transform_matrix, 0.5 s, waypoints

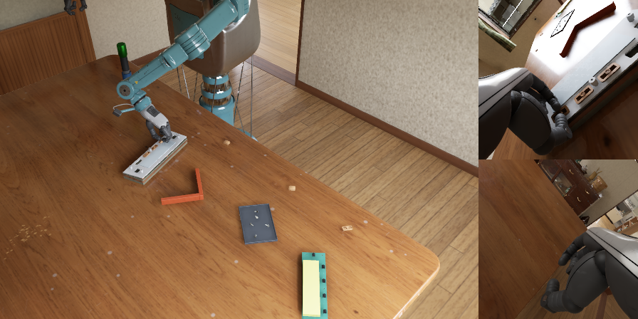R 431 -371 262, 0 0 -100, 97 26 0, 15, tips 17 26 107, 17 68 108, 6 43 74. L 522 329 23, -7 13 -99, 29 -95 -14, 2, tips 18 -34 106, 19 -56 107, 7 -45 66. Base. Camera 1206 1491 1044, -51 -57 -64, -74 68 -1
right matrix: -0.257 0.967 -0.001 0.431 0.967 0.257 0.000 -0.371 0.001 -0.001 -1.000 0.262; gripper: 0.015; thumb: 0.017 0.026 0.107; index: 0.017 0.068 0.108; middle: 0.006 0.043 0.074
left matrix: 0.955 0.289 -0.066 0.522 0.295 -0.947 0.127 0.329 -0.025 -0.141 -0.990 0.023; gripper: 0.002; thumb: 0.018 -0.034 0.106; index: 0.019 -0.056 0.107; middle: 0.007 -0.045 0.066
base: 0.000 0.000 0.000

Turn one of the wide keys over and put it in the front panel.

right matrix: -0.257 0.966 -0.002 0.431 0.966 0.257 0.000 -0.370 0.000 -0.001 -1.000 0.262; thumb: 0.017 0.025 0.106; index: 0.017 0.069 0.108; middle: 0.006 0.043 0.073
left matrix: 0.955 0.289 -0.067 0.523 0.295 -0.947 0.127 0.329 -0.027 -0.141 -0.990 0.021; gripper: 0.001; thumb: 0.017 -0.036 0.105; index: 0.019 -0.054 0.106; middle: 0.007 -0.045 0.065
